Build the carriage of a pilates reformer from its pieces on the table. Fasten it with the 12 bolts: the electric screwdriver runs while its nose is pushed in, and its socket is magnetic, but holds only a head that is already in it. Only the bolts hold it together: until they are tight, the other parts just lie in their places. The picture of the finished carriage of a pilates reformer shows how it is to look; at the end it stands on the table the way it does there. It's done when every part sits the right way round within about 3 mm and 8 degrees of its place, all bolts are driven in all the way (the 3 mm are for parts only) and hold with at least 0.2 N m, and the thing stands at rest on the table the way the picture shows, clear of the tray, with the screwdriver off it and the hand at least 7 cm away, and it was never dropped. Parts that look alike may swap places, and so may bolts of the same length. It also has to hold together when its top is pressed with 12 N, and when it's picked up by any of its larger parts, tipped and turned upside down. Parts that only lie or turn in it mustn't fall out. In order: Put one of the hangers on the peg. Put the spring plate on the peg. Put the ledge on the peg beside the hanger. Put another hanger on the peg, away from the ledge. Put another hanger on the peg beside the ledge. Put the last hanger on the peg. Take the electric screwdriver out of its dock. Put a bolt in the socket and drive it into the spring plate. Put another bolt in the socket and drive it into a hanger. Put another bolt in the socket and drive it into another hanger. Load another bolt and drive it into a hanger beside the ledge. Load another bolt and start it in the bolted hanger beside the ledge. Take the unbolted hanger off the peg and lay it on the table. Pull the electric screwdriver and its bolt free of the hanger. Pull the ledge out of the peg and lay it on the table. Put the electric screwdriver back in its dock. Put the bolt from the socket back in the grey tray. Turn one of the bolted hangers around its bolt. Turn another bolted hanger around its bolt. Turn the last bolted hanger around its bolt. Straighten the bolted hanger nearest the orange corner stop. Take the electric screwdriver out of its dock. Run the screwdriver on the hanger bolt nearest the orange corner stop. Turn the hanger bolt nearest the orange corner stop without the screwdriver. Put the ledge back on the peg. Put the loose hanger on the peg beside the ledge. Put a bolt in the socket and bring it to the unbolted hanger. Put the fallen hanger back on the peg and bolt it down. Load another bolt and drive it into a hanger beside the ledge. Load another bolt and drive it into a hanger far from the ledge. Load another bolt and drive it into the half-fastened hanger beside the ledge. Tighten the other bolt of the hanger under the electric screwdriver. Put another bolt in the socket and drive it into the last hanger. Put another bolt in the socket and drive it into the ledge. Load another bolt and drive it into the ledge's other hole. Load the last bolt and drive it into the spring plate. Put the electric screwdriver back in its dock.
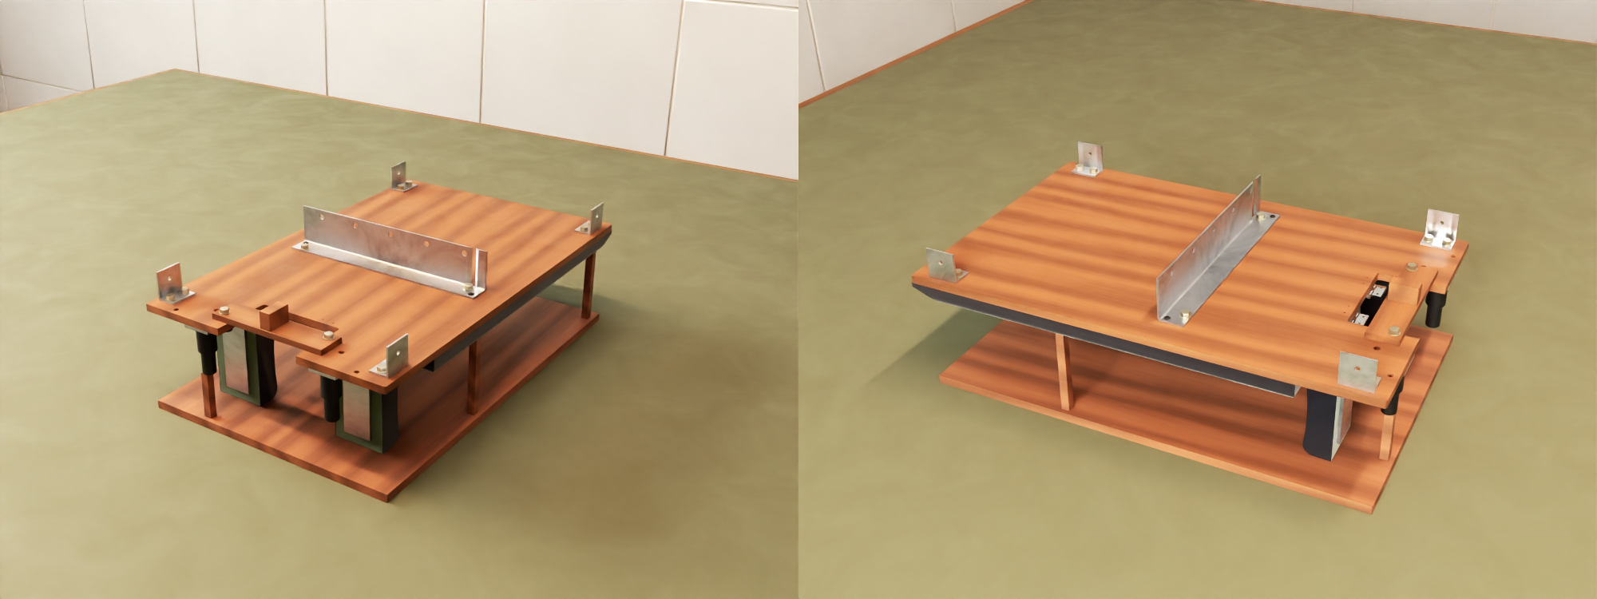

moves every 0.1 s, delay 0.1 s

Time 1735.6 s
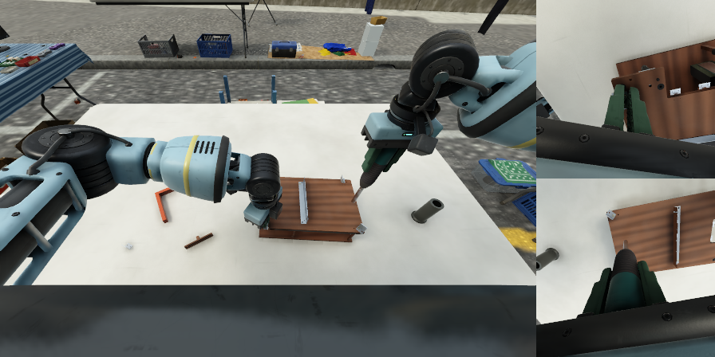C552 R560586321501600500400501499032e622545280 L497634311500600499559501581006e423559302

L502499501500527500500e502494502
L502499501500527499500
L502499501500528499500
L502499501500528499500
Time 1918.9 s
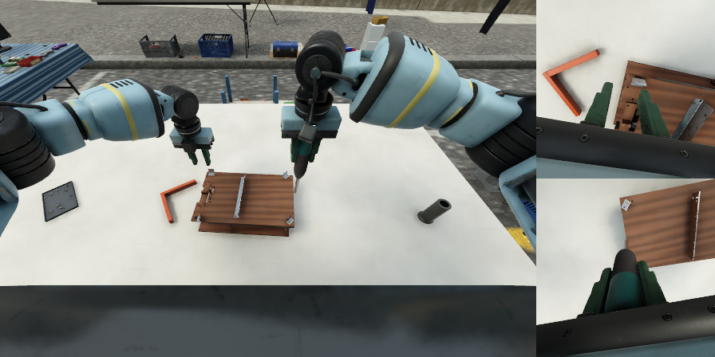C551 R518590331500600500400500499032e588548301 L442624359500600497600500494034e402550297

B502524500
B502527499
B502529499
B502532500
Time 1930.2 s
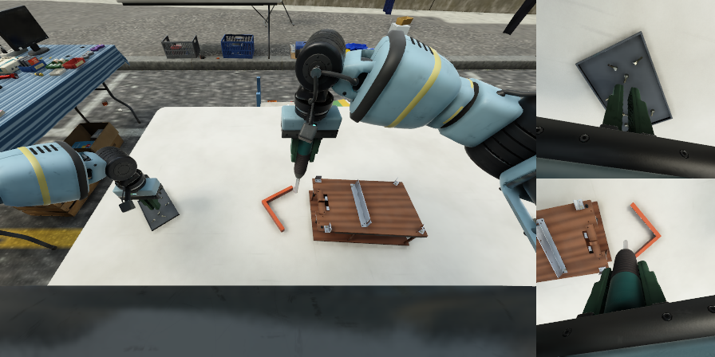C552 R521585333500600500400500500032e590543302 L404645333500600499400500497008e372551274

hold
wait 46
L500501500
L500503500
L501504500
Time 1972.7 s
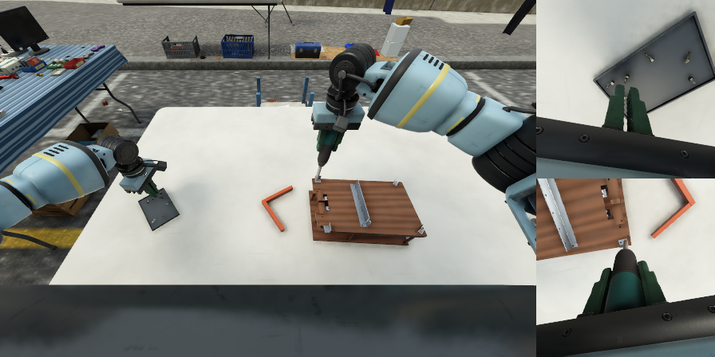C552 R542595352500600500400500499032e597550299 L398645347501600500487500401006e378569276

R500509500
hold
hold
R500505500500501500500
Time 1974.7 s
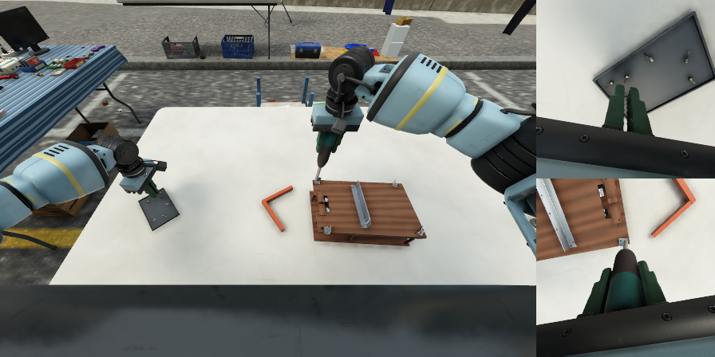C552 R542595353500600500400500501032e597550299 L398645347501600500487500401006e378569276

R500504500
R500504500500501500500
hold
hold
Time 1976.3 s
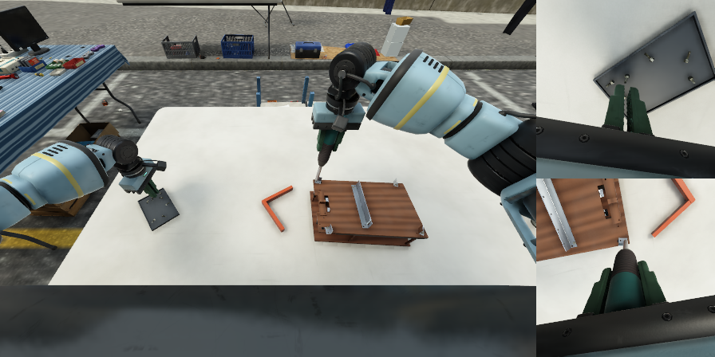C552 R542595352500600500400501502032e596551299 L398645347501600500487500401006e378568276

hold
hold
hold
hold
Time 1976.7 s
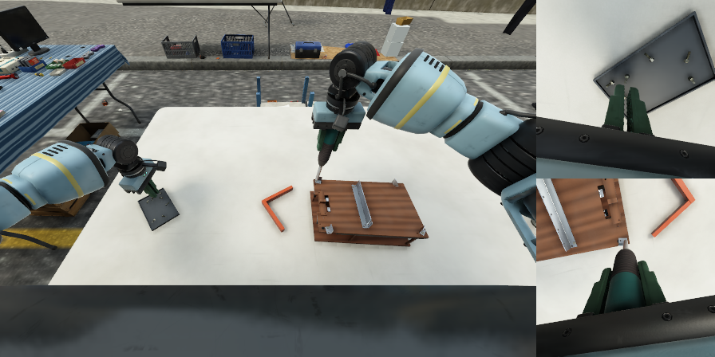C552 R542594352500600500400500502032e596551299 L398645347501600500487500401006e378568276

hold
hold
hold
R500500501
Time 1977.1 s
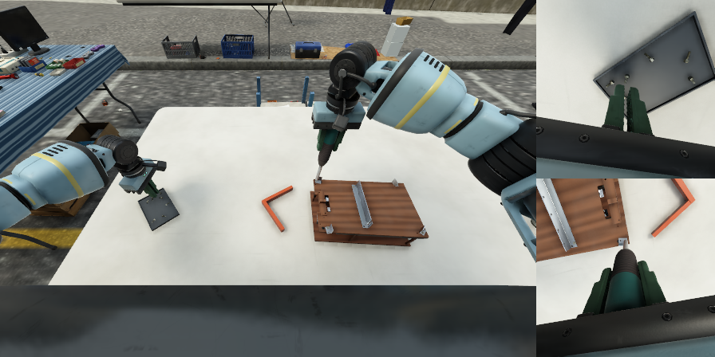C552 R542594352501600500400501502032e596551299 L398645347501600500487500401006e378568276

R500498501
hold
R500499500500500500500
hold
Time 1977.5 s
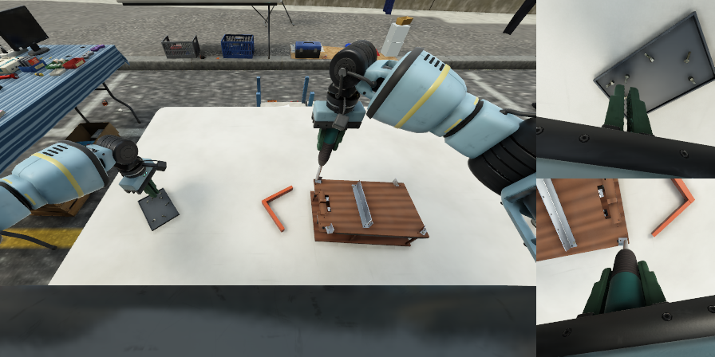C552 R542594352500600500400501502032e596551299 L398645347501600500487500401006e378568276

hold
hold
hold
hold
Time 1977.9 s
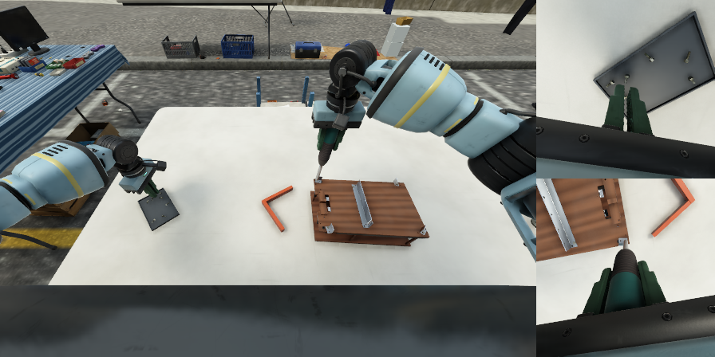C552 R542594352501600500400501502032e596551299 L398645347501600500487500401006e378568276

hold
hold
Re499505500
R500503500
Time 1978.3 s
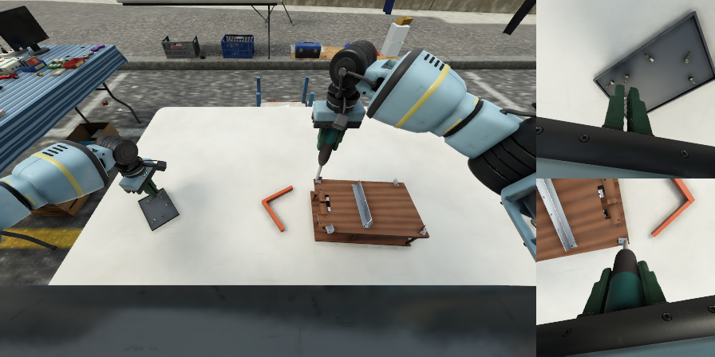C552 R542594352501600500400501502032e596552299 L398645347501600500487500401006e378568276

R500510500
R501512500
R501507500
R500504500
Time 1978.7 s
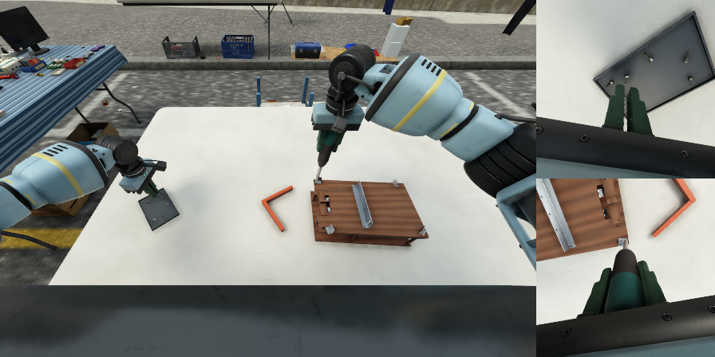C552 R542596353500600500400500502032e596553299 L398645347501600500487500401006e378568276

R499504500500501500500
hold
R500505500
R500505500
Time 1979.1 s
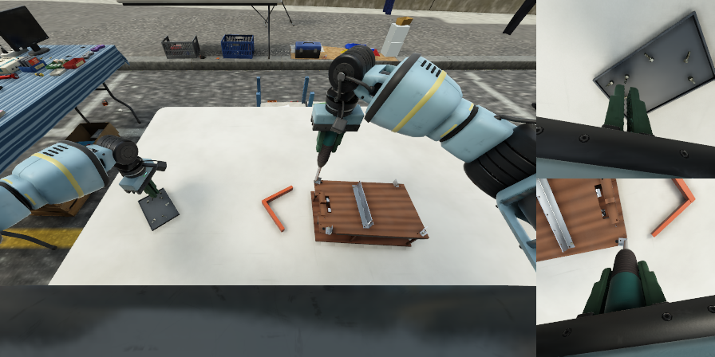C552 R542596353500600500400500503032e596553299 L398645347501600500487500401006e378568276

R500505501499501500500
R501505501
R502506500
hold
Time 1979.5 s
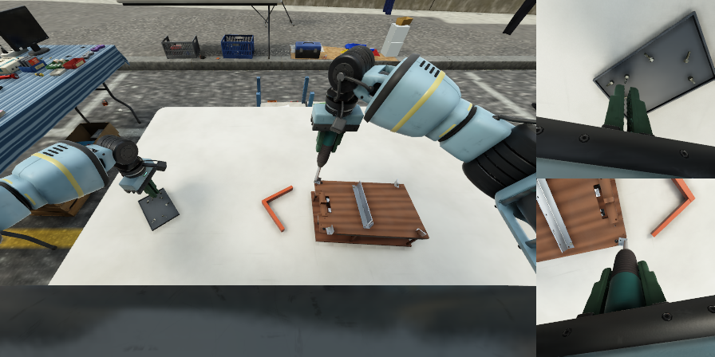C552 R542596353500600500400500503032e596554299 L398645347501600500487500401006e378568276

hold
hold
R500505499
R500505499500501499500
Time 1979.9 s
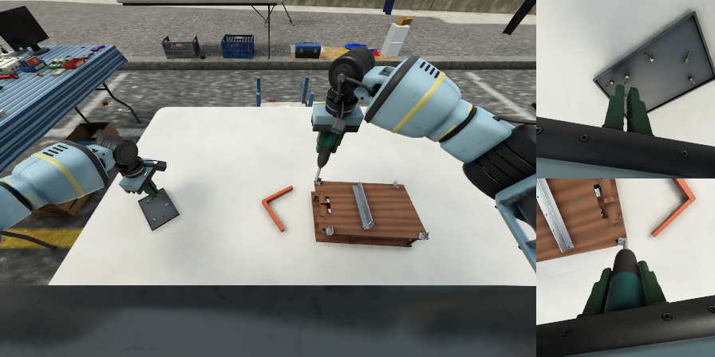C552 R542597353500600500400500503032e596554299 L398645347501600500487500401006e378568276

hold
R501504500
R501501500
R501500500
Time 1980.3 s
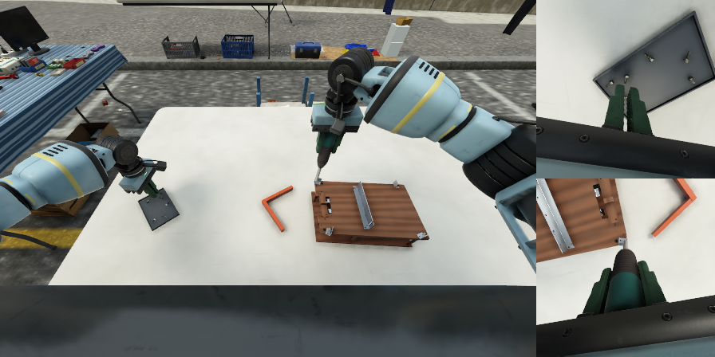C552 R542596353501600500400501504032e596554299 L398645347501600500487500401006e378568276

R501500500500501500500
R500500500
hold
R500501500
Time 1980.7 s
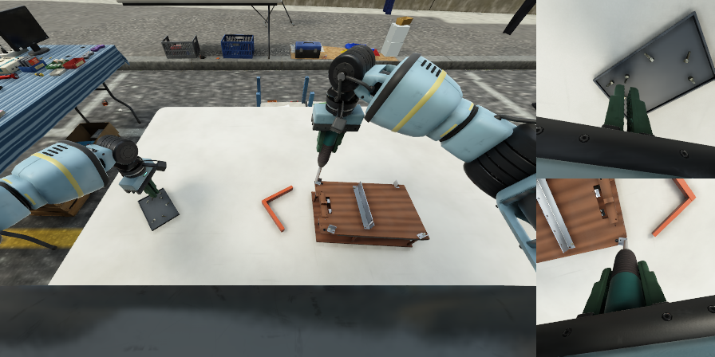C552 R542596352501600500400501505032e596553299 L398645347501600500487500401006e378568276

hold
hold
hold
R500501500
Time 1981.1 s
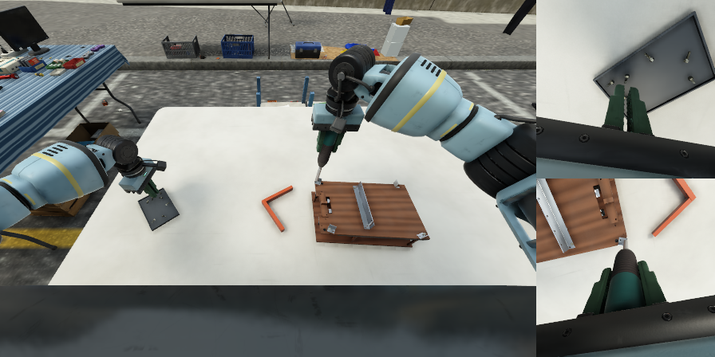C552 R542596352501600500400501505032e596553299 L398645347501600500487500401006e378568276

R500499500
R500498500
R500498501
hold
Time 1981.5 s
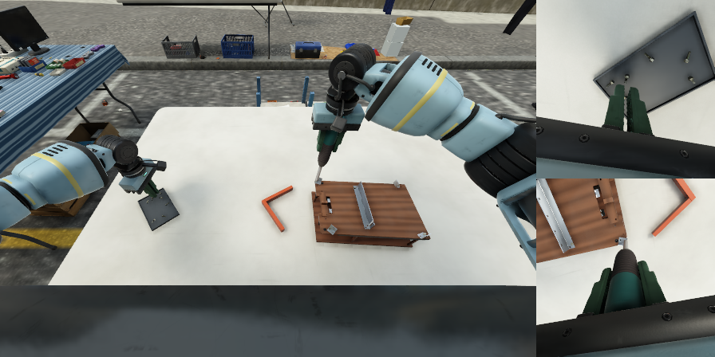C552 R542595352501600500400501505032e596553299 L398645347501600500487500401006e378568276

hold
R500500500
hold
R500499500
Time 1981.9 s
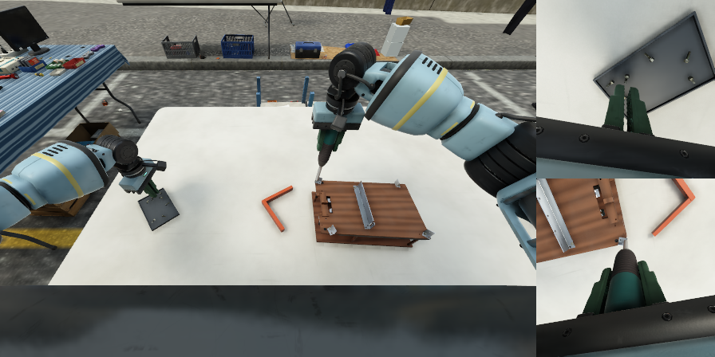C552 R542595352501600500400501505032e596553299 L398645347501600500487500401006e378568276

hold
hold
hold
hold
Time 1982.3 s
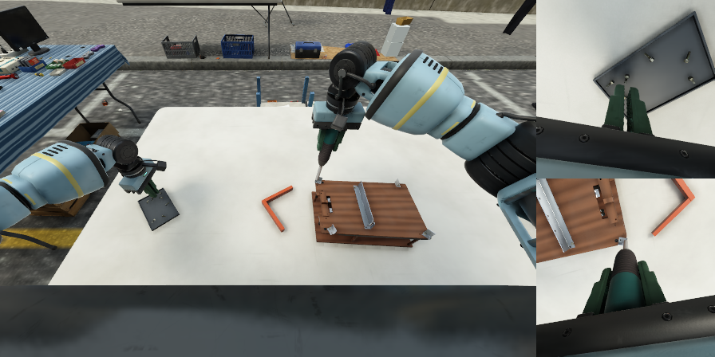C552 R542594352501600500400501505032e596553299 L398645347501600500487500401006e378568276

hold
hold
Re499505500
R500500500
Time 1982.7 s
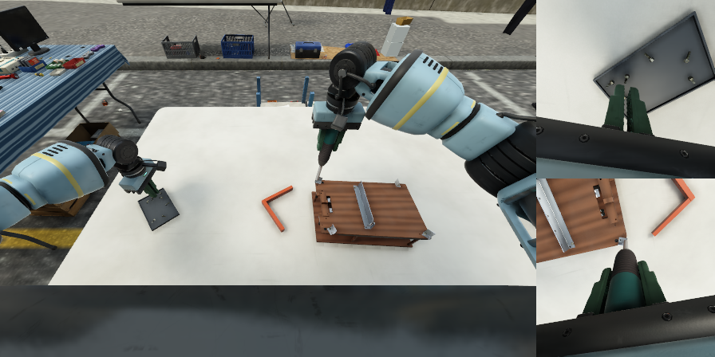C552 R542594352501600500400501505032e596553299 L398645347501600500487500401006e378568276

R500499500
R500498500
hold
hold
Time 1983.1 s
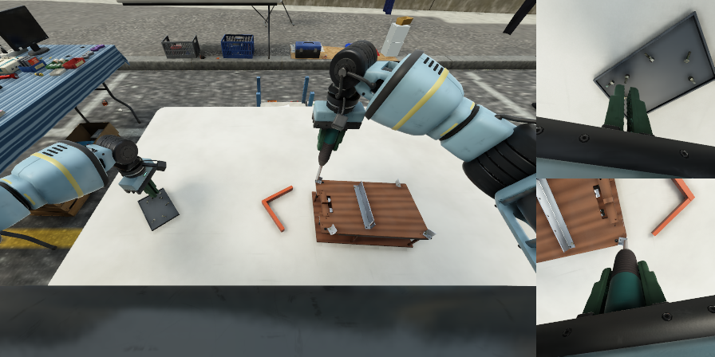C552 R542594352501600500400501505032e596553299 L398645347501600500487500401006e378568275

hold
R500499500
hold
hold
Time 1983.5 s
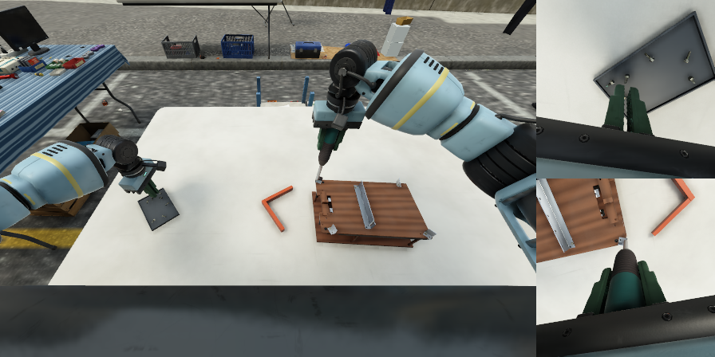C552 R542594352501600500400501505032e596553299 L398645347501600500487500401006e378568276

hold
hold
hold
hold
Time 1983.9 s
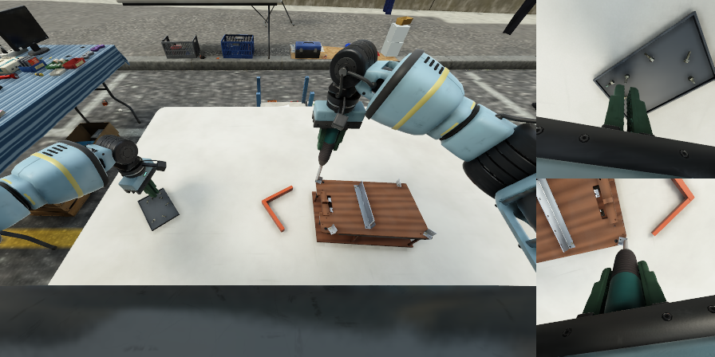C552 R542594352501600500400501505032e596553299 L398645347501600500487500401006e378568276

R500505500
R501511500
R501511500
R500506500
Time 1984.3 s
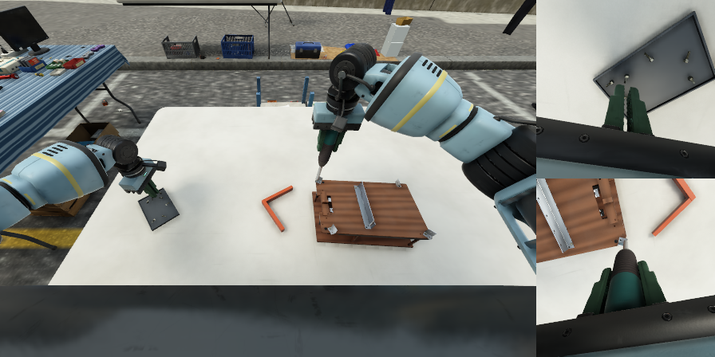C552 R542595352501600500400500505032e596554299 L398645347501600500487500401006e378568276

R500504500499501500500
R499504500
R499505500
R499506500
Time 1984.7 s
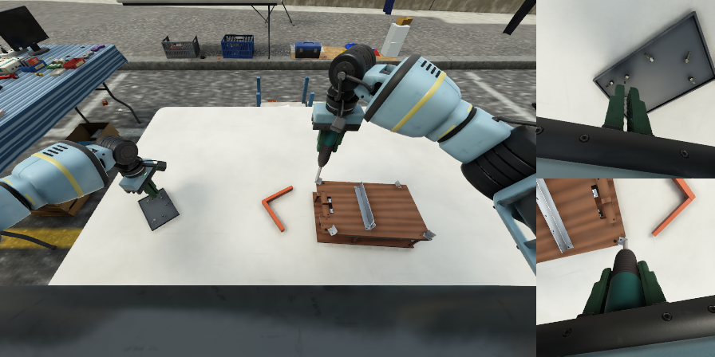C552 R542596352500600500400500505032e595554299 L398645347501600500487500401006e378568276

R500504501
R501501501
R501504501501501500500
R502505501
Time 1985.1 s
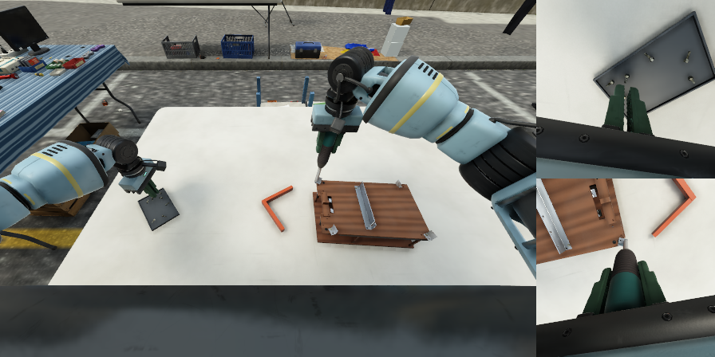C552 R542597353500600499400500506032e595555299 L398645347501600500487500401006e378568276

R501505500
hold
R500505499
R501505499
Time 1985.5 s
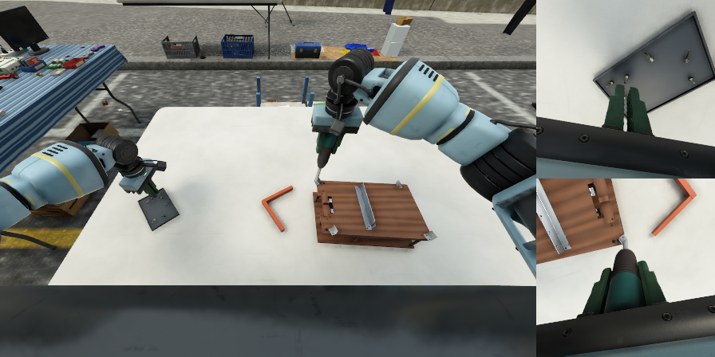C552 R542597353500600500400500507032e596555299 L398645347501600500487500401006e378568276

R501505499
R501505500499501500500
R500502500
R500500500
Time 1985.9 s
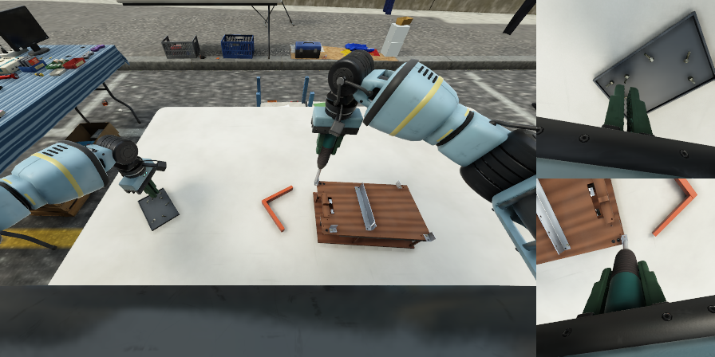C552 R542598353500600500400500507032e596555299 L398645347501600500487500401006e378568276

R500499500
R501499499
hold
hold
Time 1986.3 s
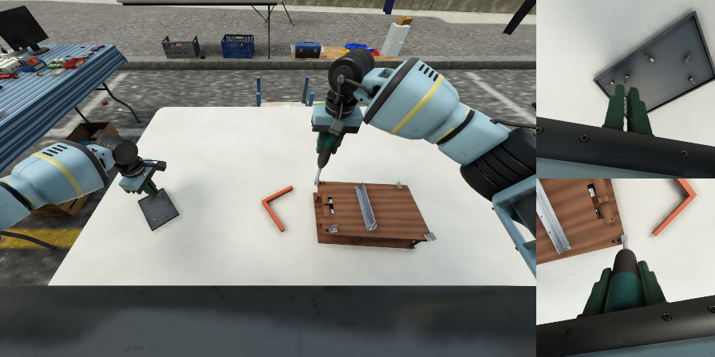C552 R542597352500600500400500507032e596555299 L398645347501600500487500401006e378568276

hold
R500502500
hold
hold
